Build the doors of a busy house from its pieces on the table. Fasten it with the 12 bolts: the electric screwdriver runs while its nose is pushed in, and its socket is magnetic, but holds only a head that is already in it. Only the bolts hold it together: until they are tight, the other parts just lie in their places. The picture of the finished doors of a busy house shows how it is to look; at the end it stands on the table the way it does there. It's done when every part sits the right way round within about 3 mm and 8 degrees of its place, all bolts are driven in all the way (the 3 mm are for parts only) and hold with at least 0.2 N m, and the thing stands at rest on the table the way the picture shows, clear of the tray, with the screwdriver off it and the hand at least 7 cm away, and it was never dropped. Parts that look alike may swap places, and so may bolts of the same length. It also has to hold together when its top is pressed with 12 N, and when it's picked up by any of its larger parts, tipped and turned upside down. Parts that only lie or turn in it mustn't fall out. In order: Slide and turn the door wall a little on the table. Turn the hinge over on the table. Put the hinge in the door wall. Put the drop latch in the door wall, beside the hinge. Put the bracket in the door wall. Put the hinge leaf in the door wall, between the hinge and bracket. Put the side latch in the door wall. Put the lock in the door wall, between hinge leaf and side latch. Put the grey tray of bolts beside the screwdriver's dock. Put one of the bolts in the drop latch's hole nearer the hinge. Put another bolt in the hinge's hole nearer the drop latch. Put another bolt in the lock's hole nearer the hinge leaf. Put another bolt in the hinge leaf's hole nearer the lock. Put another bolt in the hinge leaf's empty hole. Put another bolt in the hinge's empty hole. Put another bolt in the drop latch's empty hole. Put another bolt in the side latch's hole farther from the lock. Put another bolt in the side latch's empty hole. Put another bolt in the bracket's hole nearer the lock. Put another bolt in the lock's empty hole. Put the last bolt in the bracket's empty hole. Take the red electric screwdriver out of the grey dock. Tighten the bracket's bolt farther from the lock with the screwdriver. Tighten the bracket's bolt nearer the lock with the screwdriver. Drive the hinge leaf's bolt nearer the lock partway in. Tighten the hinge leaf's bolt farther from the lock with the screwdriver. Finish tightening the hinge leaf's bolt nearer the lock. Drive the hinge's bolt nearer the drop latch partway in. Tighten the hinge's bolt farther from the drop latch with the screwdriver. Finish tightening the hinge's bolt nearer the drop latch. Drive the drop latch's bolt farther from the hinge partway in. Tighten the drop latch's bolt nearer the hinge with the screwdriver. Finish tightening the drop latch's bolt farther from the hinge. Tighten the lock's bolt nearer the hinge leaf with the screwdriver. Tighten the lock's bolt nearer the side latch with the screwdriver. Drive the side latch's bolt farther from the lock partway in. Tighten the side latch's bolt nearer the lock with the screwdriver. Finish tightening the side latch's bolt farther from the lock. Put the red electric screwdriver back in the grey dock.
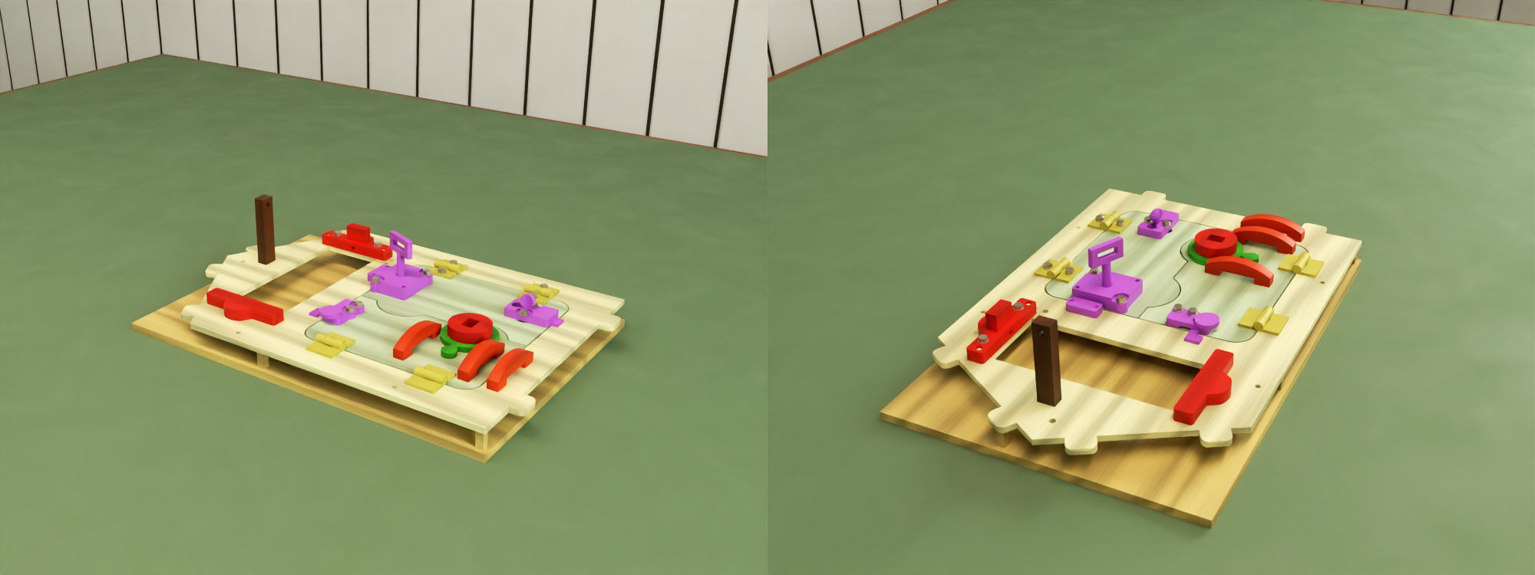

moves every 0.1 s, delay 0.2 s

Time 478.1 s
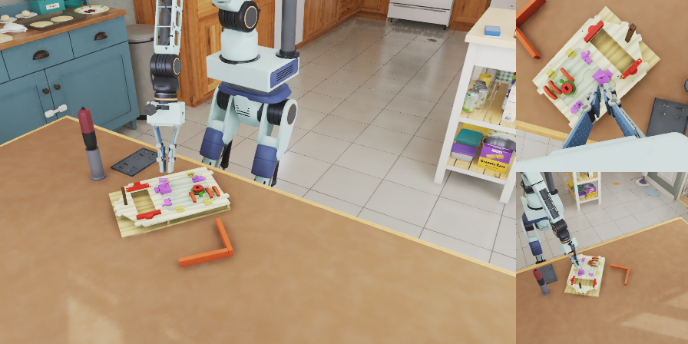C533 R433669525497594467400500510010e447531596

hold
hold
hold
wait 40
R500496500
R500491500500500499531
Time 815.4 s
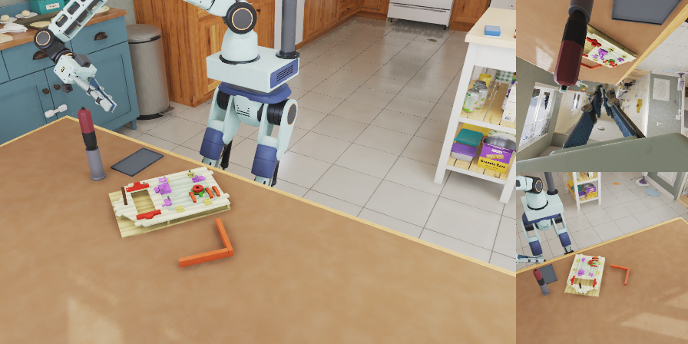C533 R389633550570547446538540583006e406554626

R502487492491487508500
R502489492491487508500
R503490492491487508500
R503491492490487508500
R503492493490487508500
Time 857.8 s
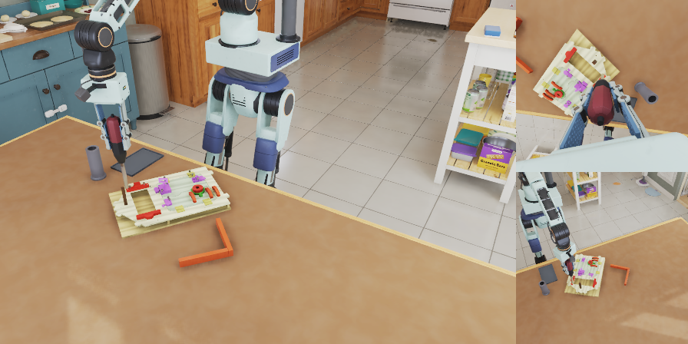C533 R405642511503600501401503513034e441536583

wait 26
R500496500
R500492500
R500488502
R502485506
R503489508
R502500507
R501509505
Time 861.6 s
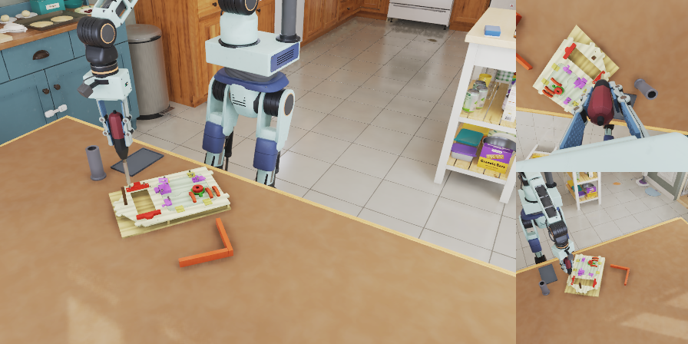C533 R406641515503600501401503514034e441533584

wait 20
R500501500
R500503500
R500504500
R501503501
R501503501
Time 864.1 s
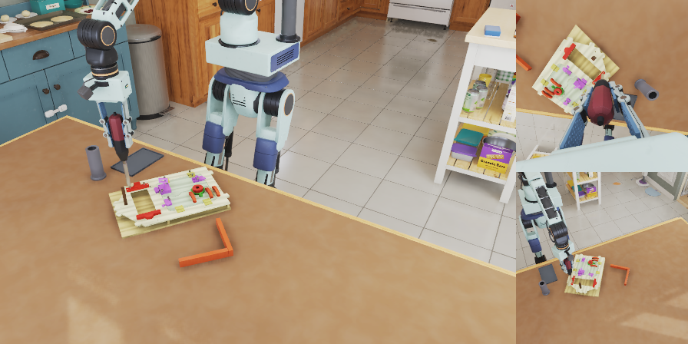C533 R406643514503600502401503513034e441534584

R501504501
hold
hold
hold
R500504500
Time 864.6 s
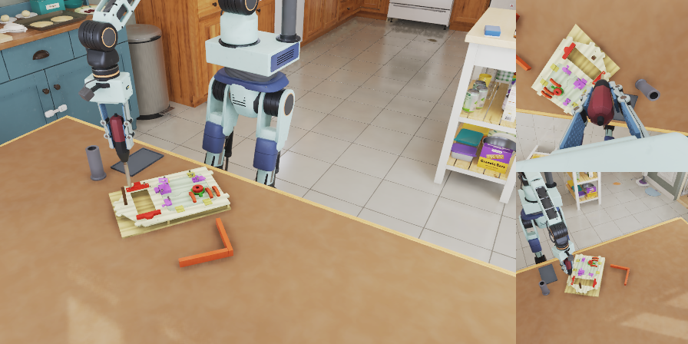C533 R406643515503600501401503513034e441534584

hold
hold
hold
hold
hold
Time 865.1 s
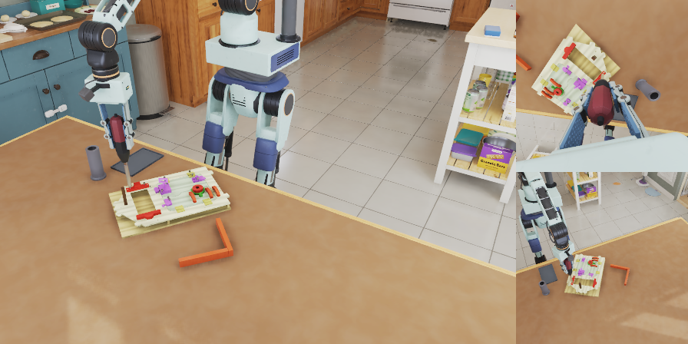C533 R406644515503600501401503513034e441534584

hold
hold
hold
hold
hold
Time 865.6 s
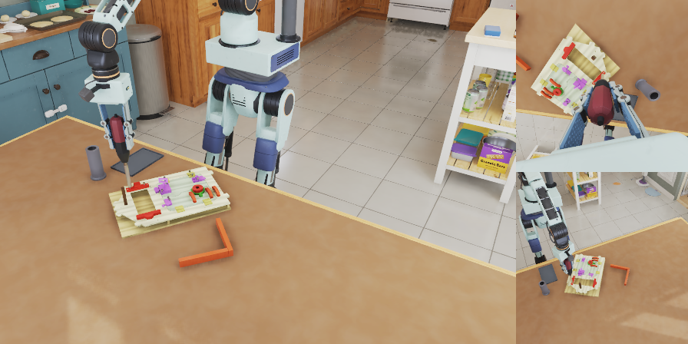C533 R406644515503600501401503513034e441534584

hold
hold
hold
R500503500
hold
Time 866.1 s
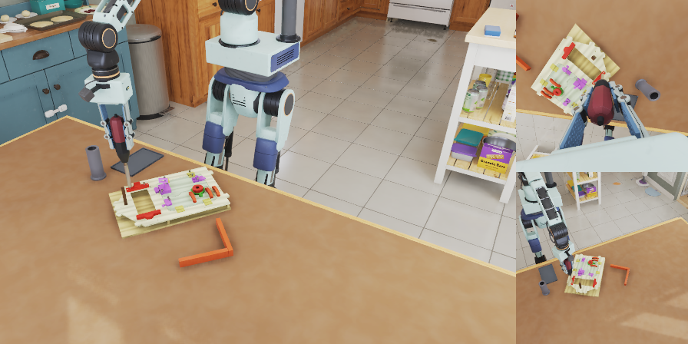C533 R406644515503600501401503513034e441534584

R500503500
hold
R500504500
hold
hold
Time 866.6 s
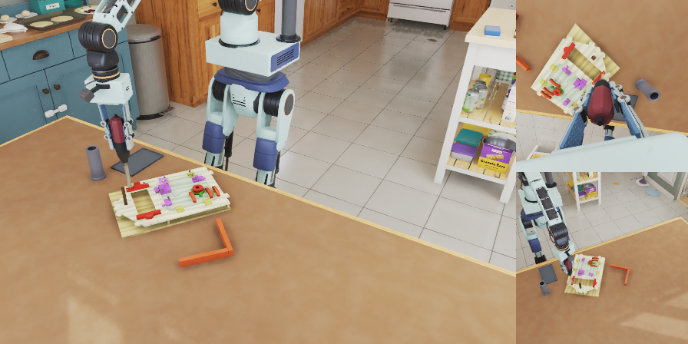C533 R406644515503600501401503513034e441534584

hold
hold
hold
hold
R500504500
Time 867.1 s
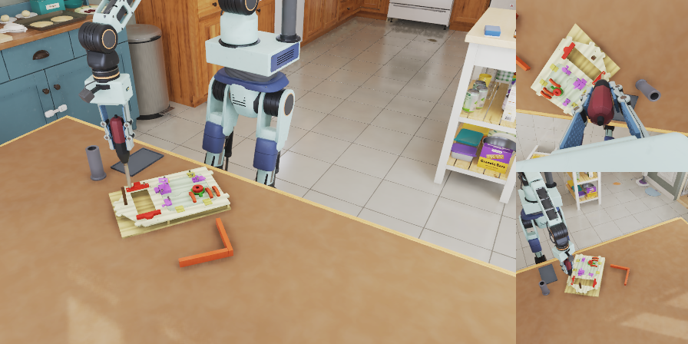C533 R406644515503600502401503513034e441535584

hold
hold
hold
hold
hold
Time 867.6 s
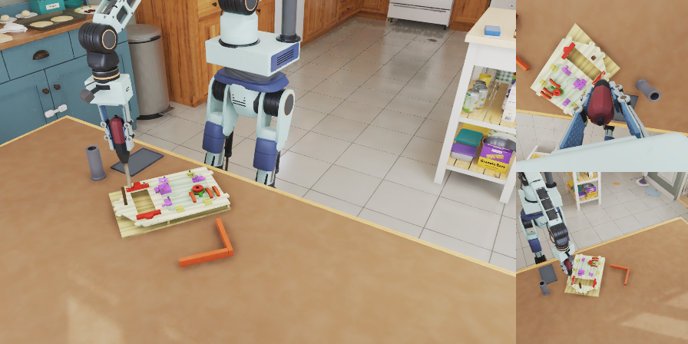C533 R406645515503600502401503513034e441535584

hold
hold
hold
hold
hold
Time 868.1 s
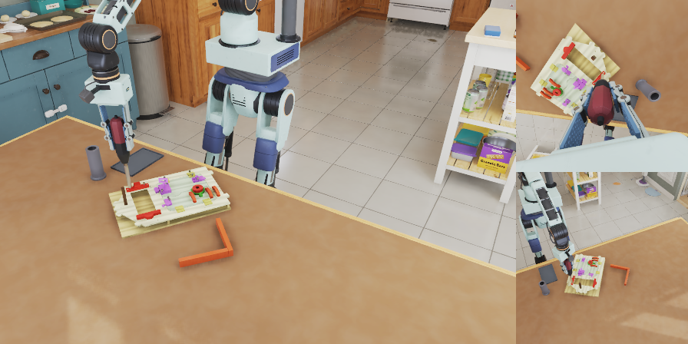C533 R406645515503600502401503513034e441535584

hold
R500503500
hold
hold
hold
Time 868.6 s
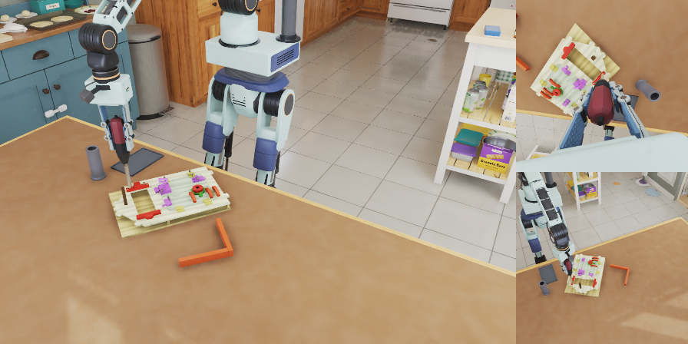C533 R406645515503600502401503513034e441535584

hold
R500503500
R500504500
hold
hold
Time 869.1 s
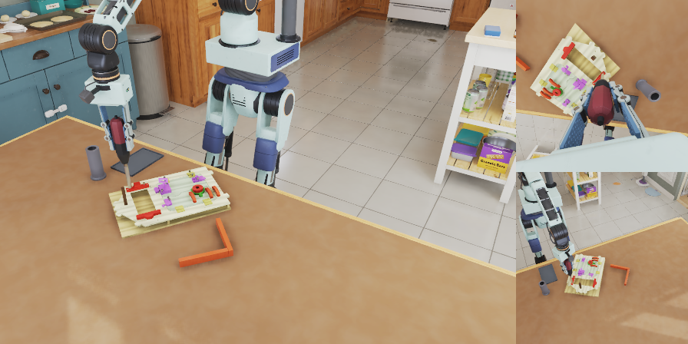C533 R406645515503600502401503513034e441535584

R500504501
hold
hold
R500504500
hold
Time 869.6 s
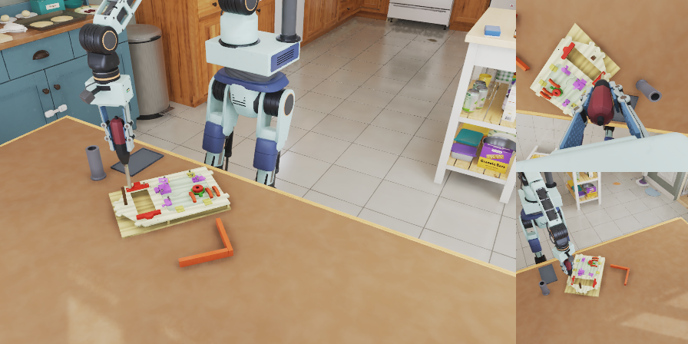C533 R406645515503600501401503513034e441535584

hold
R500504500
hold
hold
R500504500
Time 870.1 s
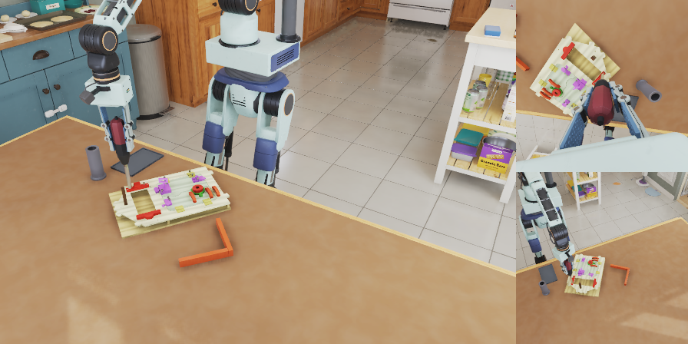C533 R406646515503600501401503513034e441535583

hold
R500505500
hold
hold
hold
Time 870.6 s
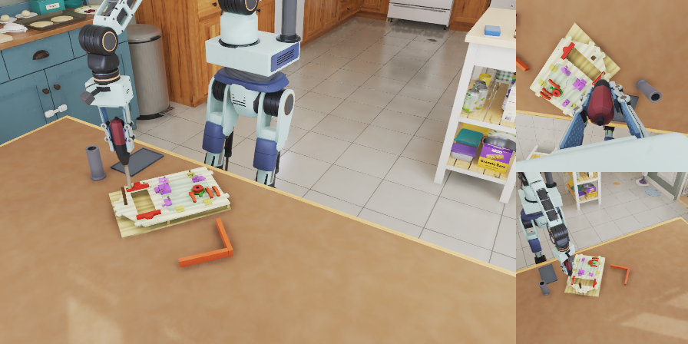C533 R406646515503600502401503513034e441535583

hold
hold
hold
hold
R500505500
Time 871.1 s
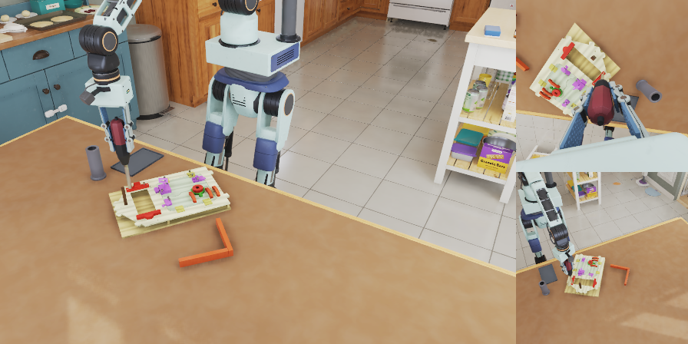C533 R406646515503600502401503513034e441535583

hold
hold
hold
hold
hold
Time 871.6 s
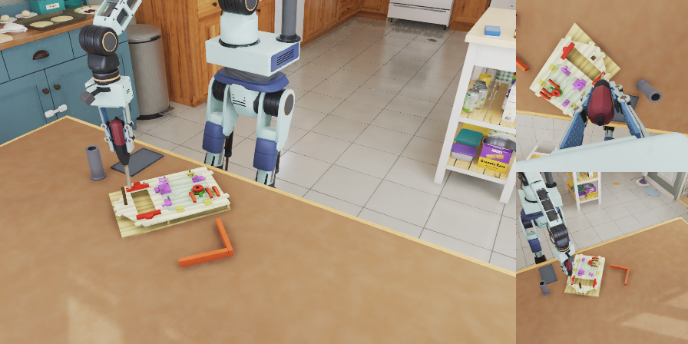C533 R406646515503600502401503513034e441535583

hold
hold
hold
hold
hold
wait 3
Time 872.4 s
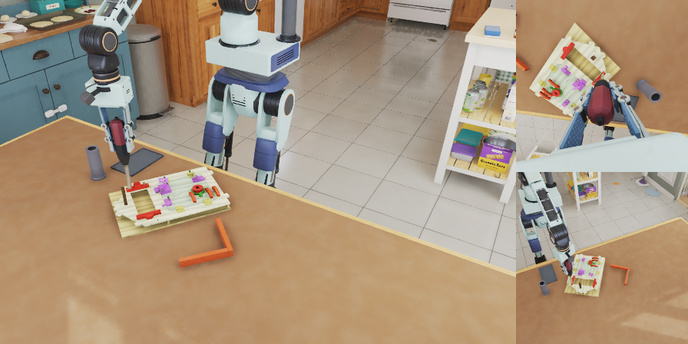C533 R406646515503600502401503513034e441535583

hold
hold
hold
hold
hold
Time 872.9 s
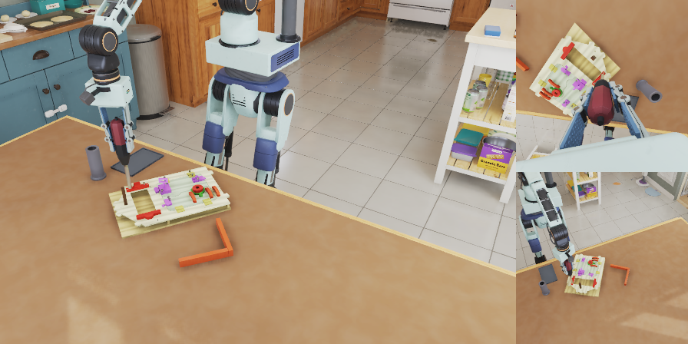C533 R406646515503600502401503513034e441535583

hold
R500500500500499500500
R501480500500497500500
R501464500500495500500
R500469500
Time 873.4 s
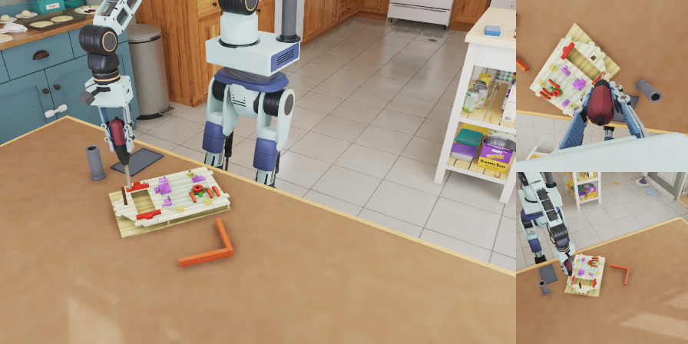C533 R406645515503600502401503513034e441535583

hold
R500500500
hold
hold
hold
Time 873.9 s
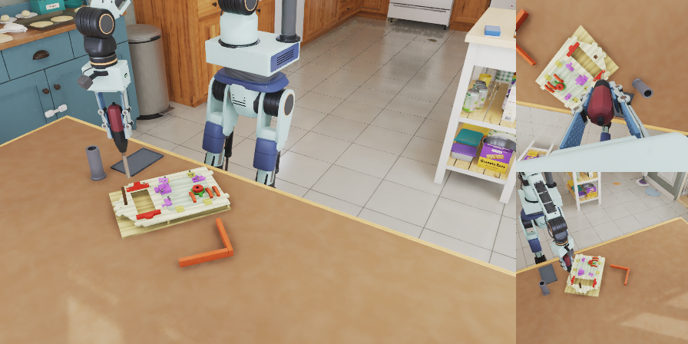C533 R407636515503600502400503508034e442531586

hold
hold
hold
hold
hold
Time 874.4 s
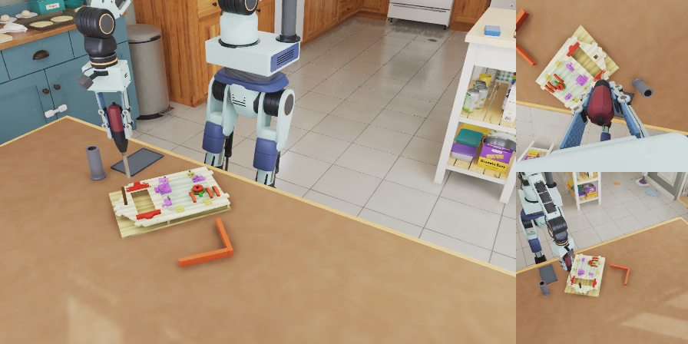C533 R407636515503600502400503508034e442531586

hold
hold
hold
hold
hold
